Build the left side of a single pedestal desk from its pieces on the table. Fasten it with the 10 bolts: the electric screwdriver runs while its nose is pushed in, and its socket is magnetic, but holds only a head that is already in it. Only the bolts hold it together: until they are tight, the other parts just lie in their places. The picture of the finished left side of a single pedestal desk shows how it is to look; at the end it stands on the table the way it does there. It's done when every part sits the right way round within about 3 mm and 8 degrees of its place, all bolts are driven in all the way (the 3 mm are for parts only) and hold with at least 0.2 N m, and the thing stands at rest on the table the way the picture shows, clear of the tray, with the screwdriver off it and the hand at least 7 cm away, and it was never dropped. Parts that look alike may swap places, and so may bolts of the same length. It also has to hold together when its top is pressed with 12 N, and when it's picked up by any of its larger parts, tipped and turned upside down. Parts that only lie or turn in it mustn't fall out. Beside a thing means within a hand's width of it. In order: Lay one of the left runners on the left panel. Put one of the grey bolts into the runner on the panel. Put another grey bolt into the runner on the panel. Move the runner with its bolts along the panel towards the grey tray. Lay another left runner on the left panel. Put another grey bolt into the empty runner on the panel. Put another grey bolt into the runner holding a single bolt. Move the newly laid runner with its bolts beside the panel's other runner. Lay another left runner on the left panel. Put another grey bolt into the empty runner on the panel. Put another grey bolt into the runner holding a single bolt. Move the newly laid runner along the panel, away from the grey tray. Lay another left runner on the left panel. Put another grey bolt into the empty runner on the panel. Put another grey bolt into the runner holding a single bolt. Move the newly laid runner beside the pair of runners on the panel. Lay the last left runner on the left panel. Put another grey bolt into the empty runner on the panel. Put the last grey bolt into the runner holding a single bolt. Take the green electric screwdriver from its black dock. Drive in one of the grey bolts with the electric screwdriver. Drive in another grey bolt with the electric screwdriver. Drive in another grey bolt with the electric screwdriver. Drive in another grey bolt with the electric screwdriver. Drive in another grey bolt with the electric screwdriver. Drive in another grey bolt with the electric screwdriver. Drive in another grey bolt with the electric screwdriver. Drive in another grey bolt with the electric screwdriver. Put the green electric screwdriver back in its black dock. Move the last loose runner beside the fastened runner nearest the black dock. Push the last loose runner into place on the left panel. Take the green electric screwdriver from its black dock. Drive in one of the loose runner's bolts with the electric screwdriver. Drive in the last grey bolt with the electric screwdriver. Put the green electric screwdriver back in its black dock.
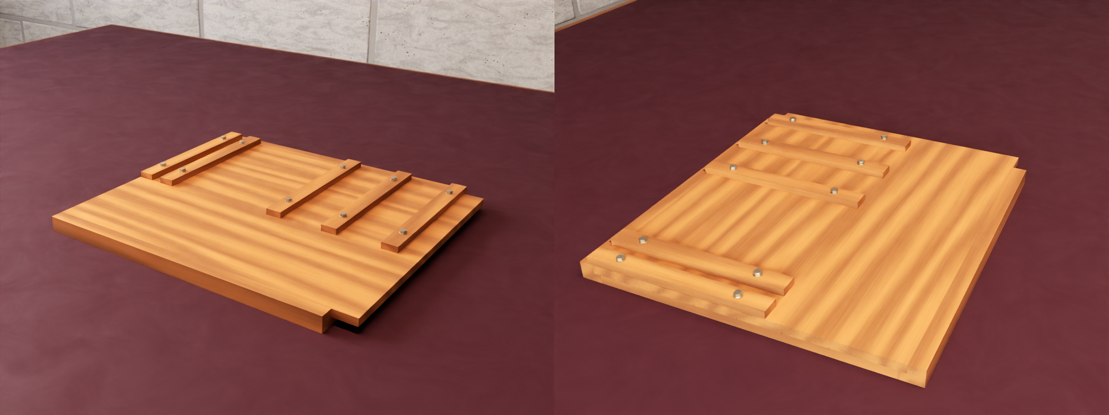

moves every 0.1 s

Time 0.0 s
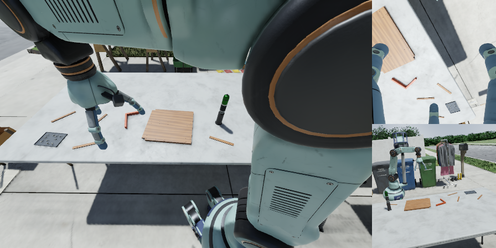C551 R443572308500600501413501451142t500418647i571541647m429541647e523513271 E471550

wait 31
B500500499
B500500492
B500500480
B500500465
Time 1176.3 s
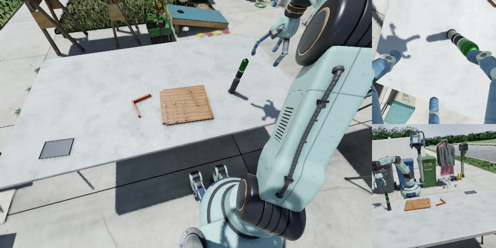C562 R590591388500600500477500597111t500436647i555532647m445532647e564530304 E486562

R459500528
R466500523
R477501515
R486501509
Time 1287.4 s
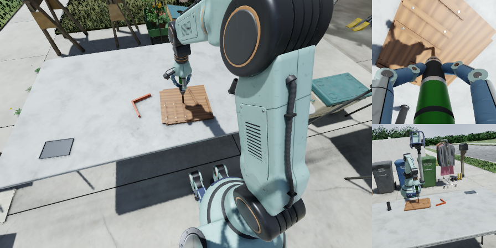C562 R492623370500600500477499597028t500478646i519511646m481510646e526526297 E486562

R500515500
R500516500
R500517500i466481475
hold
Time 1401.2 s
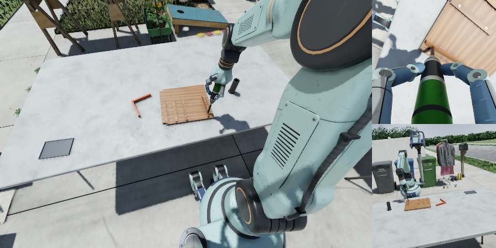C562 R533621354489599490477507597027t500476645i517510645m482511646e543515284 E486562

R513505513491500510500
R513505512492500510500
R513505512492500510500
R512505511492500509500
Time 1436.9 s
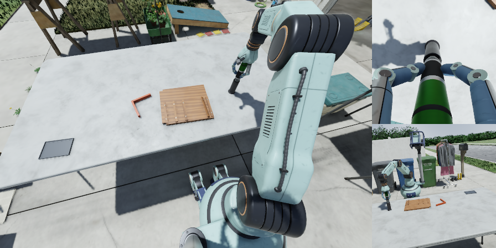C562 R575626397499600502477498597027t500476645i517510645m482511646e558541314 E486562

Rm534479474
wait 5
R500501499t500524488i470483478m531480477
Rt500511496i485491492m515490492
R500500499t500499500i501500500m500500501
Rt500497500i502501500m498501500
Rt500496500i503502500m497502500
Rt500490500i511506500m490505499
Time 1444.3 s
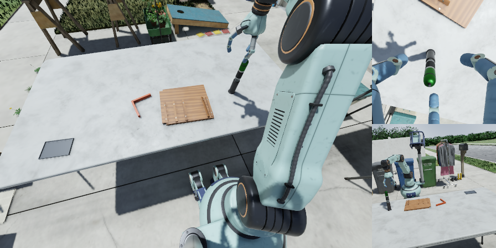C562 R559590387495600500489499599090t500447646i546527647m454526647e551526300 E486562

R458505474498510504500t500497500
R462514476498510504500
R465524478498509505500i501501500
R469533480497509505500
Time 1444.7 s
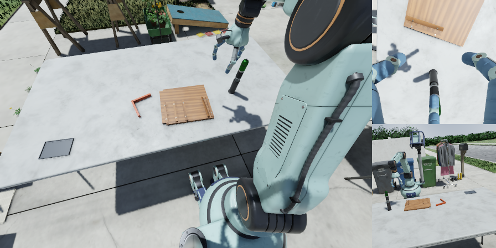C562 R541596376489599499504501600095t500444646i548528647m452528647e546519291 E486562

R472538482497510504500t500499500i501501500
R473541483498510504500t500498500i502501500m498501500
R474542483497509504500
R474542484497509504500
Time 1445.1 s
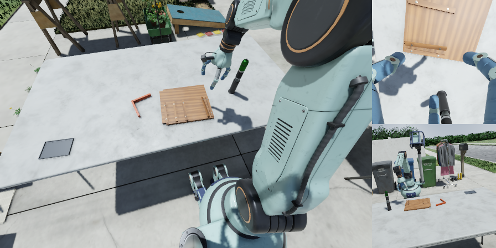C562 R529614368483599497518506598099t500443646i550529647m450529647e543518290 E486562

R473542485497509504500
R476540486498508503500
R479538488498507503500
R484533491498506503500
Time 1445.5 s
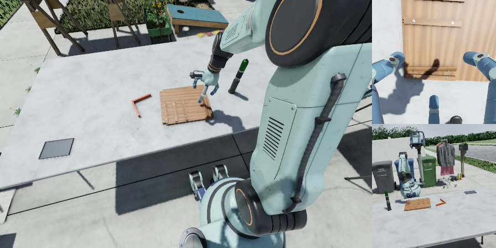C562 R518632362478598496530511595099t500442646i550529647m450529647e540521293 E486562

R490527494499504502500
R495520497
R498512498
R499506499
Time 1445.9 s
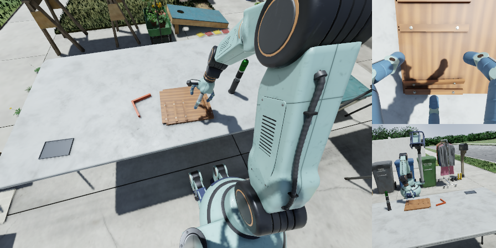C562 R515641360476597496533512593099t500442646i550529647m450529647e539524297 E486562

hold
hold
R500500500
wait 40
R500502500
R499507500
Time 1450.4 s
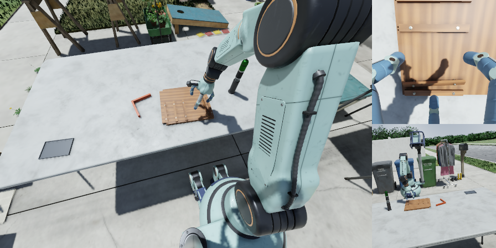C562 R515642360476597496533512594099t500442646i550529647m450529647e539524297 E486562

R499512500
R499515501
R499515501
R499512500
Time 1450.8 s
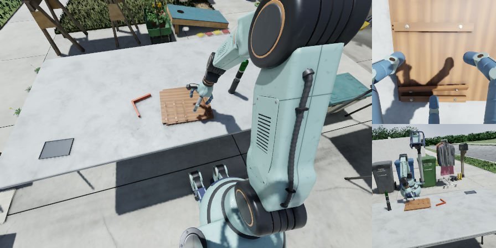C562 R514648360476597496533512594099t500442646i550529647m450529647e538527300 E486562

R499509499
R498506499
R497503500
R497502500
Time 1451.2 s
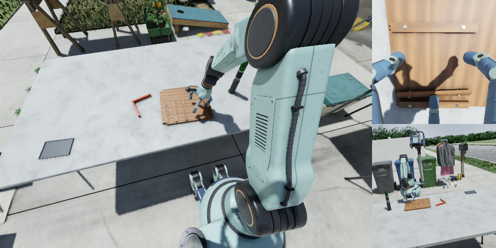C562 R513650360476597496533512594099t500442646i550529647m450529647e537528302 E486562

R498502499
R498502499
R497501500
R497502500
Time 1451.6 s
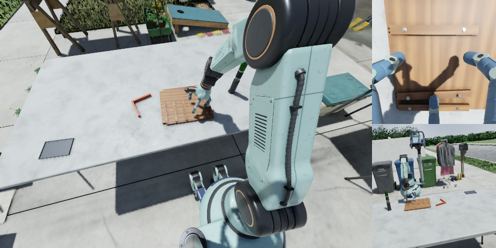C562 R512651360476597496533512594099t500442646i550529647m450529647e537528302 E486562

R498502500
R498502499
hold
hold
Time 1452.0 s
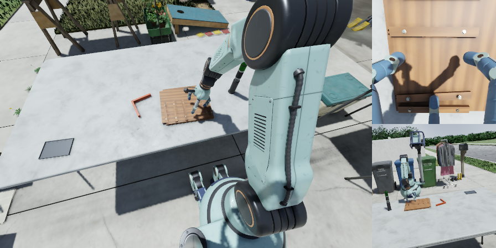C562 R511652360477597496533512594099t500442646i550529647m450529647e536529302 E486562

hold
hold
hold
hold
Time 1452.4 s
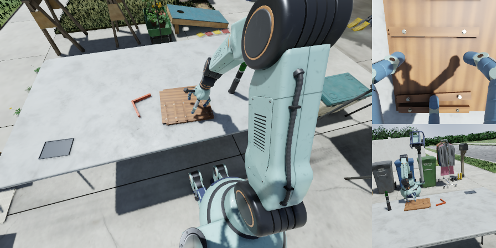C562 R511652359477597496533512594099t500442646i550529647m450529647e536528302 E486562

hold
hold
hold
hold
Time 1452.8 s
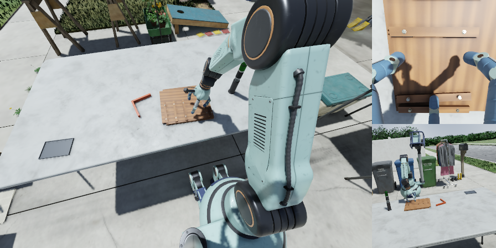C562 R511652359477597496533512594099t500442646i550529647m450529647e536529302 E486562

hold
hold
hold
hold
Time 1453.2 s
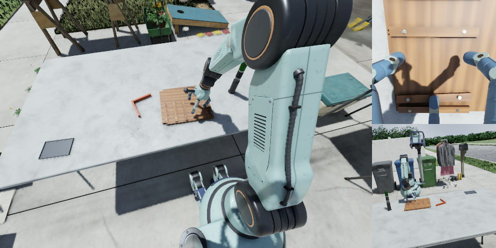C562 R511652359477597496533512594099t500442646i550529647m450529647e536529302 E486562

hold
hold
hold
hold
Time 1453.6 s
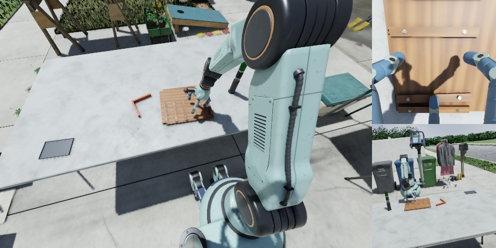C562 R511652359477597496533512594099t500442646i550529647m450529647e536529302 E486562

Rm499499500
hold
hold
hold
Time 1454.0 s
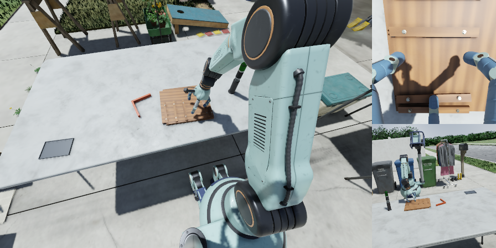C562 R511652359477597496533512594099t500443646i550529647m450528647e536529302 E486562

R500501500m499500500
hold
hold
Rm498501500
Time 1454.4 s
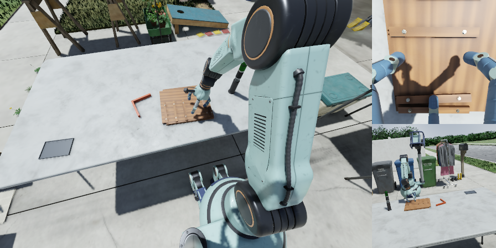C562 R511652359477597496533512594099t500443646i550529647m450528646e536529302 E486562

hold
hold
hold
Rm498502500
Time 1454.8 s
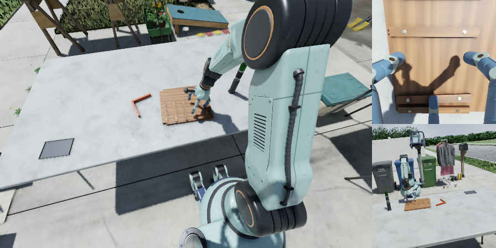C562 R511652359477597496533512594099t500443646i550529647m450528646e536529302 E486562

hold
hold
hold
hold
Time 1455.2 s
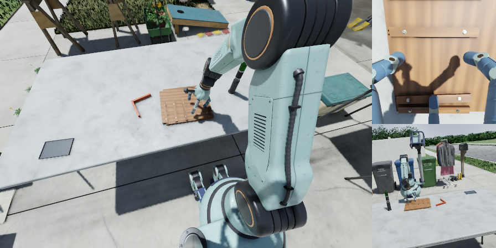C562 R511652359477597496533512594099t500443646i550529647m450528646e536529302 E486562

Rm498502500
hold
hold
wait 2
Rm498503500
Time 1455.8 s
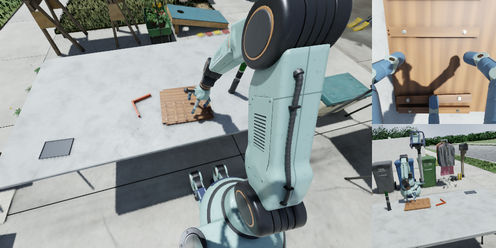C562 R511652359477597496533512594099t500443646i550529647m450529646e536529302 E486562

hold
Rm497503500
hold
hold
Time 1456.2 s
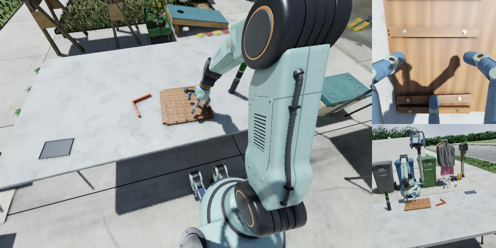C562 R511652359477597496533512594099t500443646i550529647m450529647e536529302 E486562

hold
hold
R501501501
hold
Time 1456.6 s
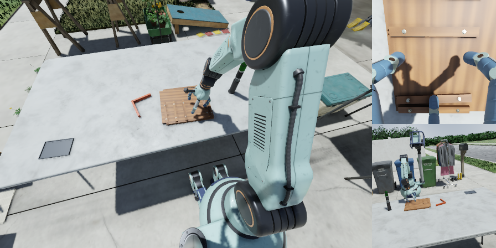C562 R512652360477597496533512594099t500443646i550529647m450529647e537529302 E486562

R501501500
R501501500
hold
R502502501
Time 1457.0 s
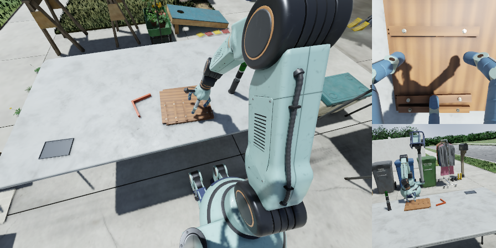C562 R512652360477597496533512594099t500443646i550529647m450529647e537529302 E486562

hold
hold
Rm495504500
hold
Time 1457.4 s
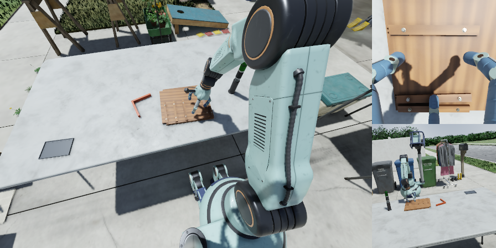C562 R512652360477597496533512594098t500442646i550529647m451528646e537529303 E486562

hold
Rm494504500
hold
hold
Rm493505500
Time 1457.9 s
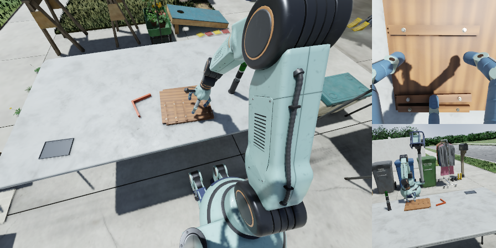C562 R512652360477597496533512594098t500442646i550529647m451528647e537529303 E486562

hold
hold
Rm493505500
hold
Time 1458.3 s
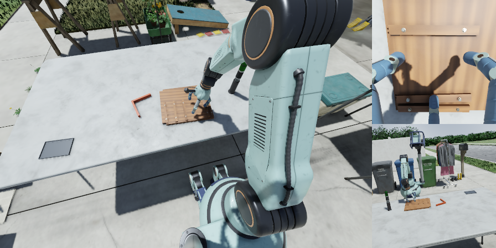C562 R512652360477597496533512594099t500442646i550529647m451528647e537529303 E486562

Rm492505500
hold
hold
hold
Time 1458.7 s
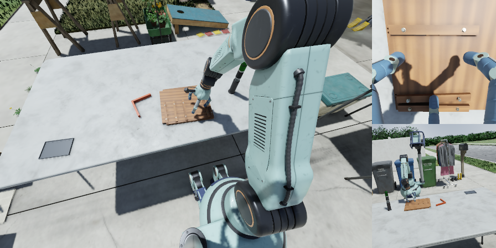C562 R512652360477597496533511594099t500442646i550529647m450529647e537529302 E486562

hold
hold
hold
Rm493505499
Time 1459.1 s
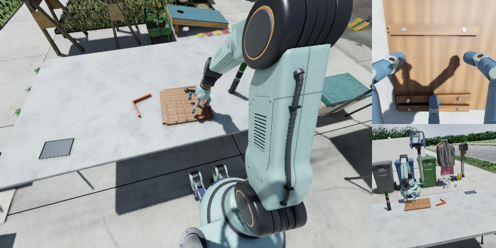C562 R512652360477597496533511594099t500442646i550529647m450529647e537529302 E486562

hold
hold
hold
hold
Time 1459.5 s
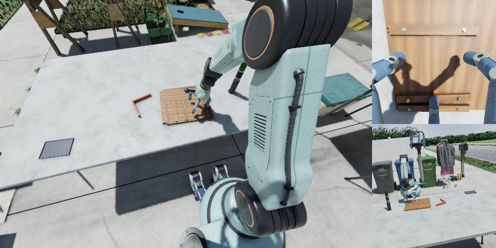C562 R512652360477597496533511594100t500443646i550529647m449530646e537529302 E486562

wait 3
Rm495503500
Rm496503500
hold
hold
Rm497502501
hold
